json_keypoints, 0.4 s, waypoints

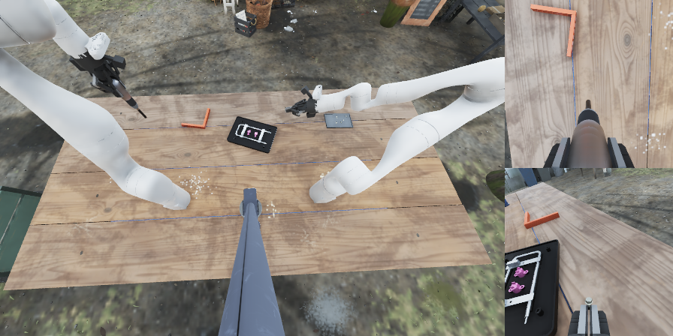R 485 -225 98, 31 77 -55, 85 -49 -21, 1. L 421 471 328, 1 0 -100, -100 3 -1, 34. Camera -104 -3 800, 36 -2 -93, -5 -100 0
{"right": {"points": [447.5, -318.1, 164.4, 475.7, -220.0, 100.3, 493.9, -230.5, 95.8]}, "left": {"points": [419.9, 471.7, 448.4, 393.5, 472.1, 328.3, 447.9, 470.3, 328.6]}}

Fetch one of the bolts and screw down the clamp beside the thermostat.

{"right": {"points": [450.1, -256.6, 134.8, 485.1, -146.9, 99.7, 503.5, -154.7, 99.2]}, "left": {"points": [435.8, 372.0, 449.2, 426.1, 372.1, 329.2, 446.2, 369.4, 329.2]}}
